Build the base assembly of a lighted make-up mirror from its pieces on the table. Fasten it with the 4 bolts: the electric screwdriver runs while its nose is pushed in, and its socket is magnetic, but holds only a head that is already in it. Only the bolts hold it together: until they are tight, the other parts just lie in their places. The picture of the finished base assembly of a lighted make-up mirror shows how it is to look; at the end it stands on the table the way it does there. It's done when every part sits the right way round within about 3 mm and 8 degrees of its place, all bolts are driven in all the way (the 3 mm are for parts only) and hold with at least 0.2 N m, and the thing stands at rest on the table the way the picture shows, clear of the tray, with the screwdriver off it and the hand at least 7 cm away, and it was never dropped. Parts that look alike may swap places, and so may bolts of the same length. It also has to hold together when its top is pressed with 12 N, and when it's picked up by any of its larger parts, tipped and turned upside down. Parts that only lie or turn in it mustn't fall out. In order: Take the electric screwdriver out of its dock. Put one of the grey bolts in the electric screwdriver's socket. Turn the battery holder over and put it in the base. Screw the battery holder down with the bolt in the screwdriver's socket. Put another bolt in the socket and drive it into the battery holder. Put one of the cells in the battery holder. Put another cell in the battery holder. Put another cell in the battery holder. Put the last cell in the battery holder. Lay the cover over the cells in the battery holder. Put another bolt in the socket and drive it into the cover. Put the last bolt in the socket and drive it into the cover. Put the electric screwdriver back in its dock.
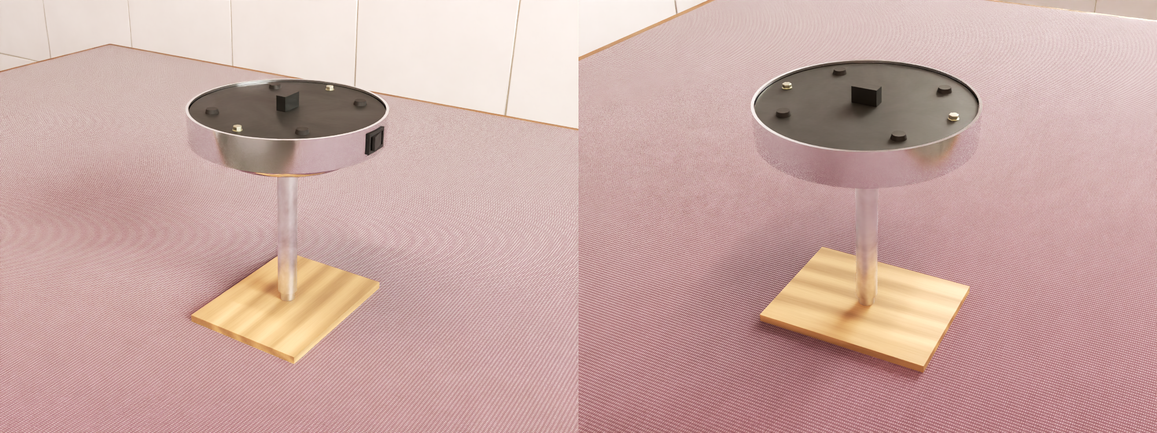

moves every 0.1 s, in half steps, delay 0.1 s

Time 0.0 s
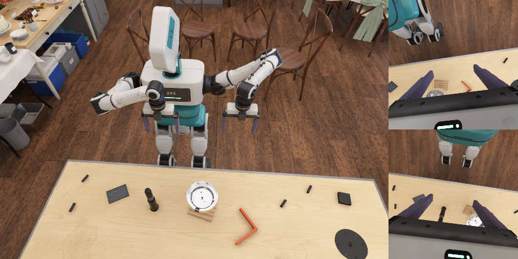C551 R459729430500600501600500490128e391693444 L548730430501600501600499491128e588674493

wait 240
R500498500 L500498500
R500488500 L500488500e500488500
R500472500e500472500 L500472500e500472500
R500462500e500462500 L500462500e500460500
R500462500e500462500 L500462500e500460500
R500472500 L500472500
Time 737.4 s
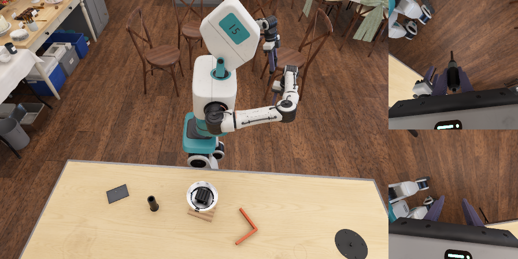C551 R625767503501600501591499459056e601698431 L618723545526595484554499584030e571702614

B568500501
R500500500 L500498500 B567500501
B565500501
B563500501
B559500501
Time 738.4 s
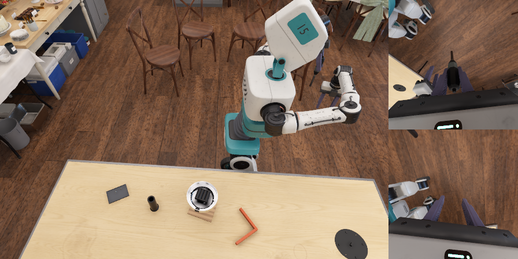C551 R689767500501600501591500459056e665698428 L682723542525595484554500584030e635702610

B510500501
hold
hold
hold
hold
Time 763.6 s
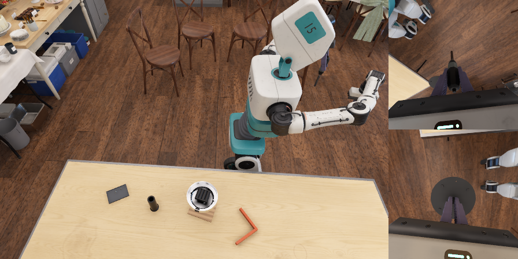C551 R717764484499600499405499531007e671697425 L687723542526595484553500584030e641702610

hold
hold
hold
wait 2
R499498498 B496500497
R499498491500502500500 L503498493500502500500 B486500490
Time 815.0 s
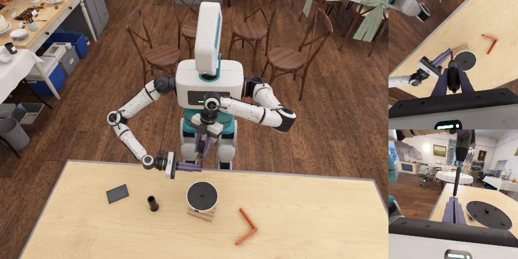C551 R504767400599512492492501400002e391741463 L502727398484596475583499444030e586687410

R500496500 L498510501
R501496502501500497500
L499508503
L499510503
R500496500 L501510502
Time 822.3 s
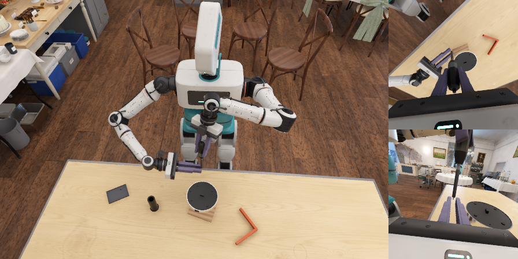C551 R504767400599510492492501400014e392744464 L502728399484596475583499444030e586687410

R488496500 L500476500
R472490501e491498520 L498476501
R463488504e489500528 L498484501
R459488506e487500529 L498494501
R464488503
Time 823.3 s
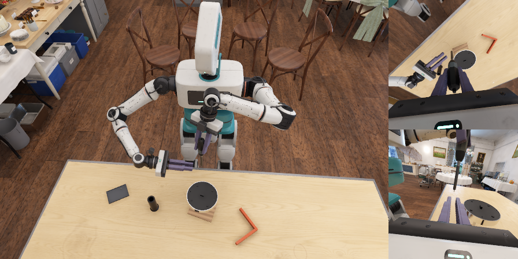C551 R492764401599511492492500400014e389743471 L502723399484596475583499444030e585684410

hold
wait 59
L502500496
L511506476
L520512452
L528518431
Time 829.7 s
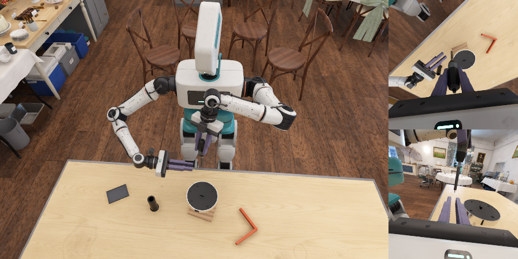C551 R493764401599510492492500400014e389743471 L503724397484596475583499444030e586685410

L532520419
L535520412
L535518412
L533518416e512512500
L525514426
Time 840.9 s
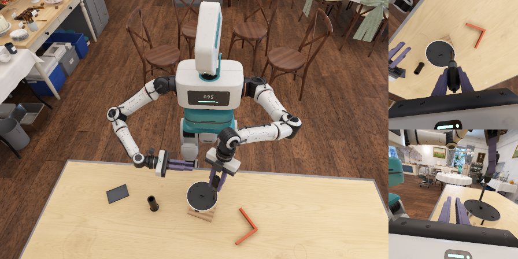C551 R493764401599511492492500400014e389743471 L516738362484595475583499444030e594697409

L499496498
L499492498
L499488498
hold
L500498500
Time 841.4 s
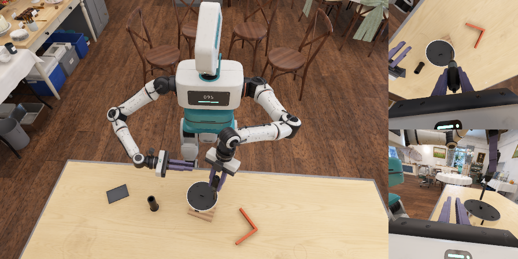C551 R493764401599510492492500400014e389743471 L516737361484596475583499444030e594697409

L500504500
L500506500
L501504502
L501502502
L500502500
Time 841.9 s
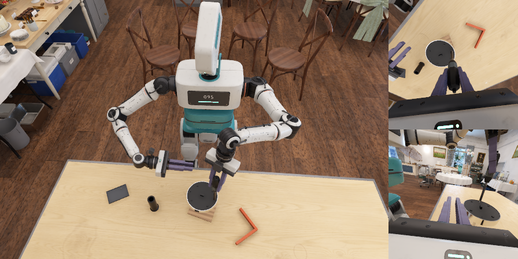C551 R493764401599511492492500400014e389743471 L516738361484595475583499444030e594697409

L500506500
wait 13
L500502500
L500496500
L500490500
L500484500
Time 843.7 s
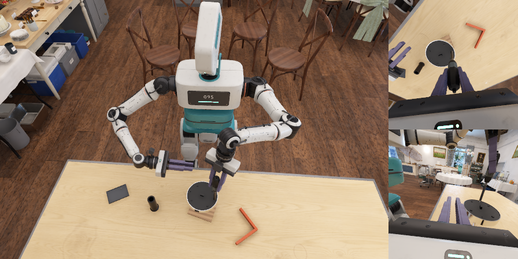C551 R493764401599510492492500400014e389743471 L516738361484596475583499444030e594697409

L500484500
L500490500
hold
hold
hold
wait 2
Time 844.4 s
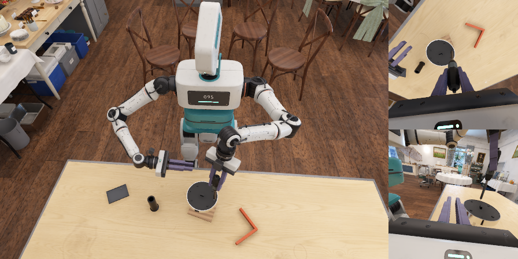C551 R493764401599511492492500400014e389743471 L516735361484596475583499444030e593696409

hold
hold
hold
hold
hold
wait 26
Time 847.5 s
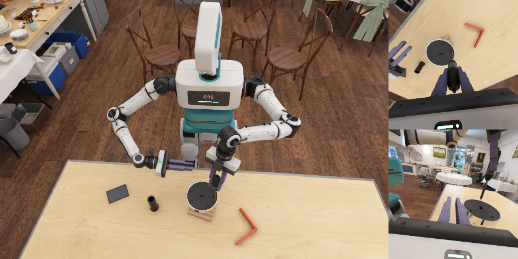C551 R493764401599511492492500400014e389743471 L516735361484596475583499444030e593696409

hold
hold
hold
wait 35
L499502503
L498504504
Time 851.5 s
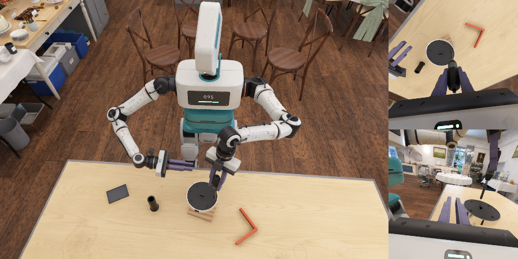C551 R493764401599511492492500400014e389743471 L516735361484596475583499444030e593696409

L498506501
L500506500
L502506499
L500504500
L500502500
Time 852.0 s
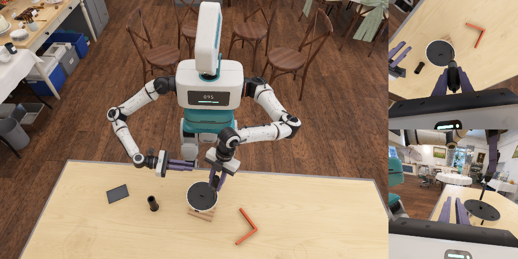C551 R493764401599511492492500400014e389743471 L516737361484596475583499444030e594697409

L498502501
L498504501e500494500
L500506500
hold
L500506500
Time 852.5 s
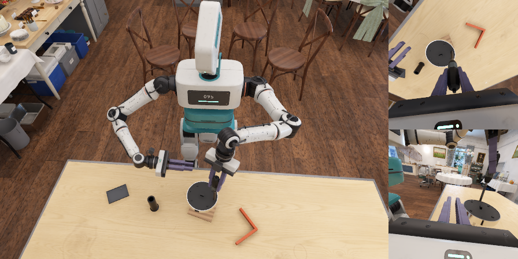C551 R493764401599510492492500400014e389742471 L516738362484595475583499444030e594696409

hold
hold
L500506500
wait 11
L500504500
L501498502
L501492502
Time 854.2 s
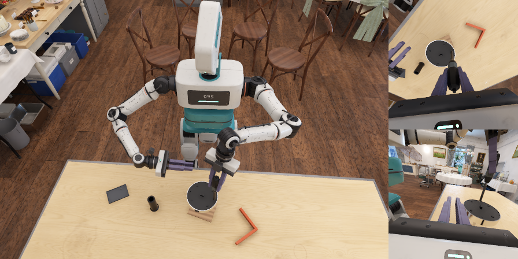C551 R493764401599511492492500400014e389742471 L516738362484595475583499444030e594697409

L500488500
L500488500
L500496500
L500502500
L500504500
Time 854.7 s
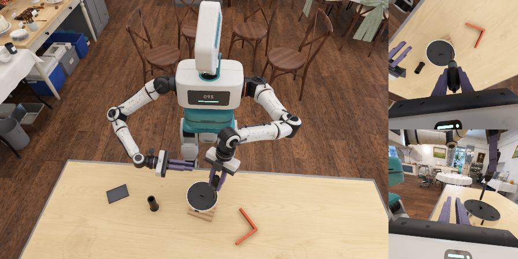C551 R493764401599510492492500400014e389742471 L516737362484596475583499444030e594696409

L501504502
L501506502
L501506502
L502504499
L502502499
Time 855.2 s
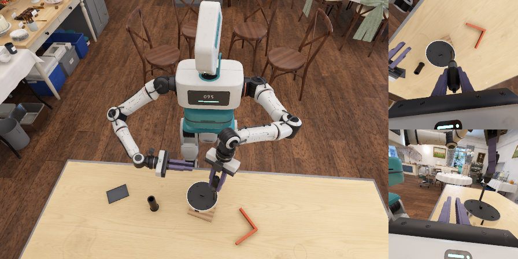C551 R493764401599511492492500400014e389742471 L516738362484595475583499444030e594697409

hold
hold
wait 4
L500498500501500497500
hold
hold
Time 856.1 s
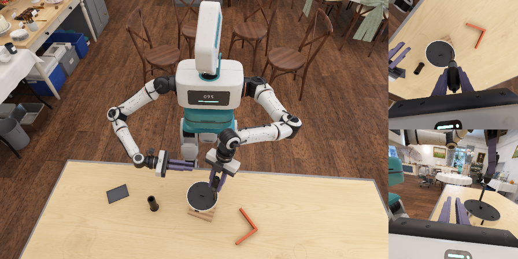C551 R493764401599511492492500400014e389742471 L516739362484596475583499444030e594697409

hold
hold
hold
hold
L501502502
L501504502
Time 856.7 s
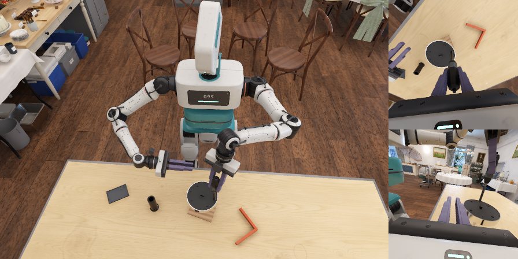C551 R493764401599510492492500400014e389742471 L516739362484596475583499444030e594697409

L503504501
L503504501
L503508501
L500510500
L500510500
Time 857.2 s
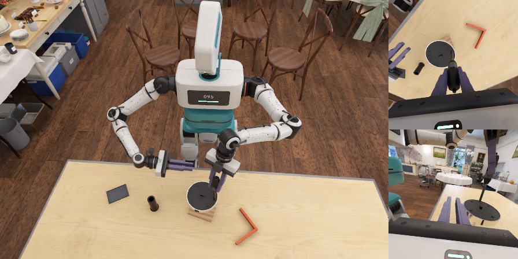C551 R493764401599510492492500400014e389742471 L516739362484595475583499444030e594698409

L500510500
L502512499
hold
hold
L500512500
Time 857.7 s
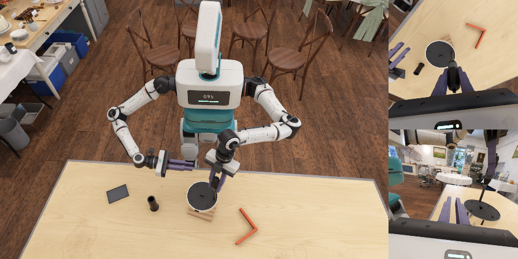C551 R493764401599510492492500400014e389742471 L516740362484596475583499444030e594698409

hold
L502512499
hold
L504512500
L503512501
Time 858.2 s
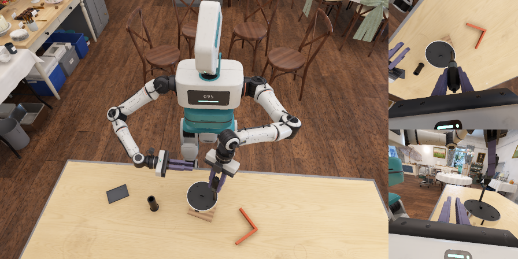C551 R493764401599510492492500400014e389742471 L516740362484596475583499444030e594698409

L502514499
hold
L502514499
hold
L503516501
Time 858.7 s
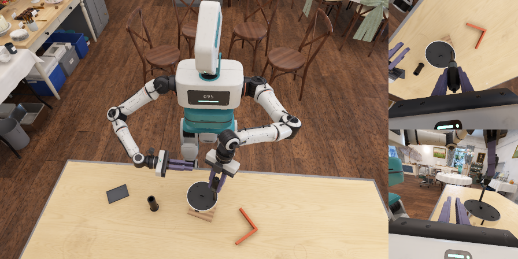C551 R493764401599510492492500400014e389742471 L516741362484595475583499444030e594698409

hold
L502516499
hold
hold
L502516499
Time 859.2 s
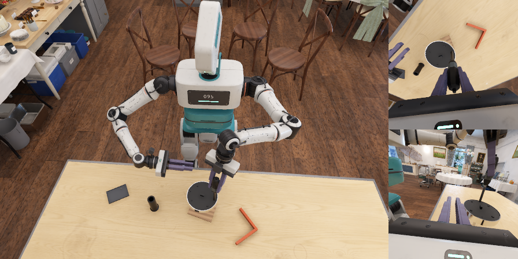C551 R493764401599510492492500400014e389742471 L516741362484595475583499444030e594698409

hold
L502516499
hold
hold
L503516501
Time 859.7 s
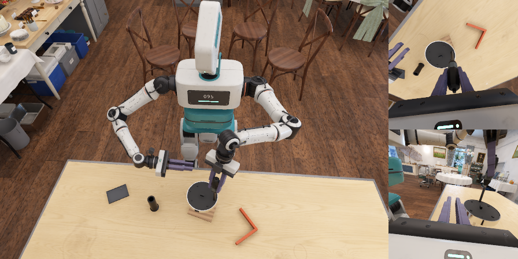C551 R493764401599510492492500400014e389742471 L516741362484595475583499444030e594699409

hold
hold
L502516499
L500516500
hold
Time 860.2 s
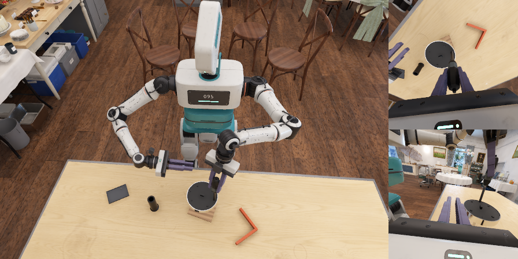C551 R493764401599510492492500400014e389742471 L516741362484595475583499444030e594699409

hold
L502516499
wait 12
L502512499
L501506497
L501500497
L500496500
L498496501
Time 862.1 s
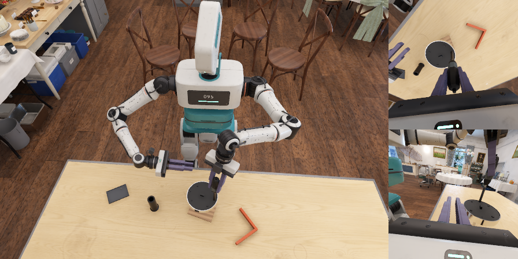C551 R493764401599510492492500400014e389742471 L516740362484596475583499444030e594698409

L498496501
L499492503
L499490503
L501478502
L501464502
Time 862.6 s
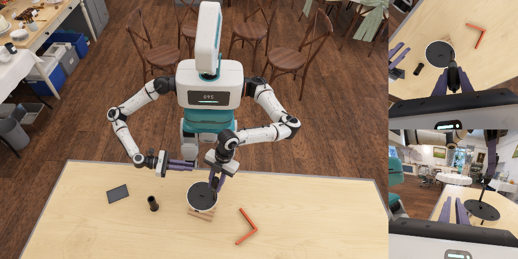C551 R493764401599510492492500400014e389742471 L516740362485596475583499444030e593698409

L501464502
L501470502
L501480502
hold
L500498500
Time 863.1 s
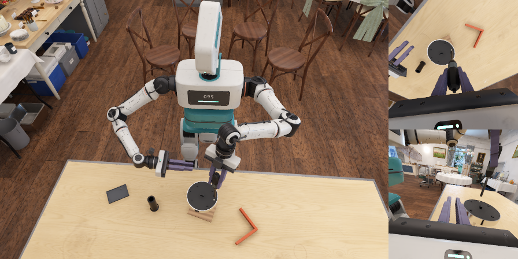C551 R493764401599511492492500400014e389742471 L516732362485596475583499444030e592694409

hold
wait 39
R498500501
R488506500487498506500
R475512501468496513500
R461520501447490521500
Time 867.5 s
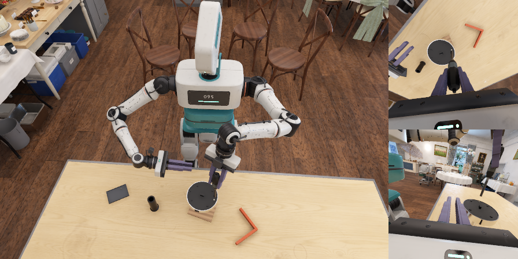C551 R491765401599513492493493401014e389742471 L516732362485596475583499444030e592694409

R452524502434486527500
R445530499429482530500
R442532498427478531503
R440530498429474530500
R441530499429470530500
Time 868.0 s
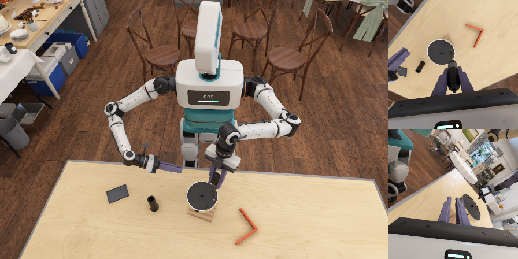C551 R477772401594534493517436425014e386738475 L516732362485596475583499444030e592694409

R443528500431466529500
R444524502434464530496
R443524503435460531500
R443528503435458531500
R443528500438454529500
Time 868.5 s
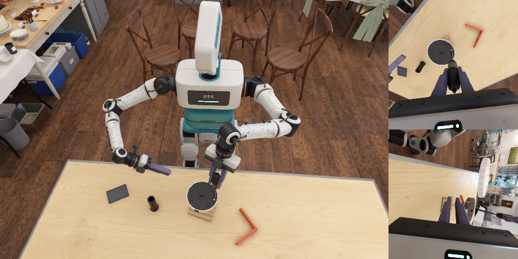C551 R461779402583555495554417489013e384735478 L516732362485596475583499444030e592694409

R441528499440452528500e493488500
R441528499442448529500 Le504496502
R440528502445446529500
R440526502447444528500 L500496500498500501500
R439528505450442529500
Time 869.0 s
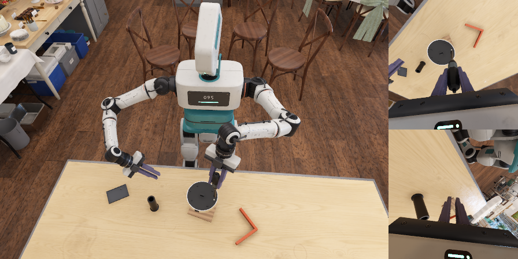C551 R444787403568573496561447558013e382732478 L516732362485596475583499444030e592694409

R438528503454438529500
R439528500456436527500
R439526500459434528500
R438526503461434529503
R440526502465432527500
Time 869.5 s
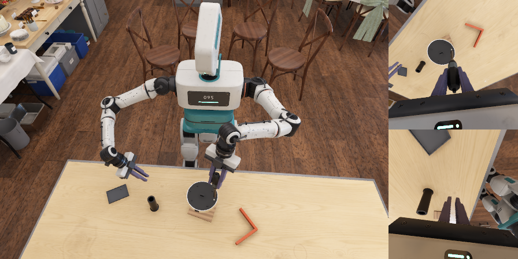C551 R427795403549587497520492598013e382731479 L516732362485596475583499444030e592694409

R439528500468428527500
R438528499472426527500
R436530500475426528496
R437528501478426525500e499492498
R437524504481424526500
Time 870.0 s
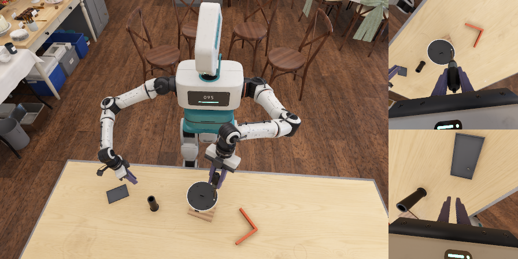C551 R409803403527596498452516586014e382731478 L516732362485596475583499444030e592694409

R436520502485424526500
R437520501488424526500
R446518501493428523500
R454516502496436519500
R466514502498452515503
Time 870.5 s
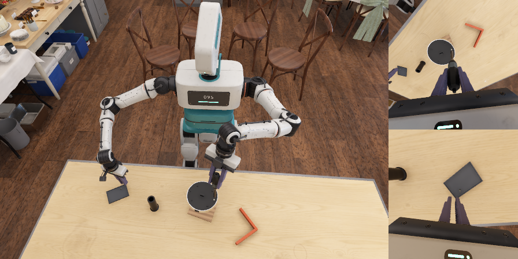C551 R393809403506600499406506532012e382730477 L516732362485596475583499444030e593694409

R474508500500468512500
R486504500499482506500
hold
R498500501500500500496
hold
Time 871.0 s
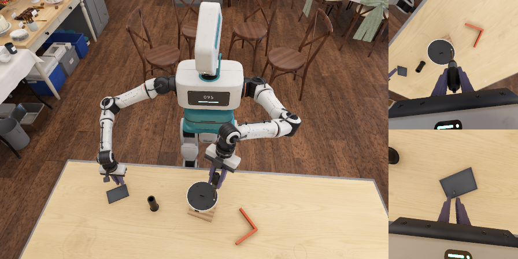C551 R388810403500600499401500511015e382730477 L516732362485596475583499444030e593694409

R502500499
hold
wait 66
R501504497
R499514487
R497524476
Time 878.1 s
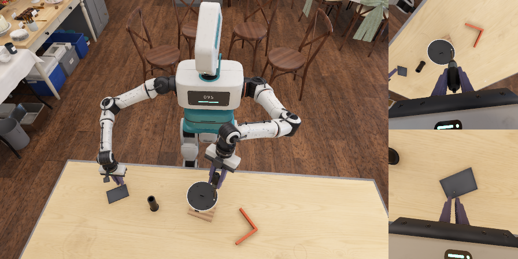C551 R388811403500600499401500511011e382730477 L516732362485596475583499444030e593694409

R498526471
R499522475
R498516485
R497512495
R497512499
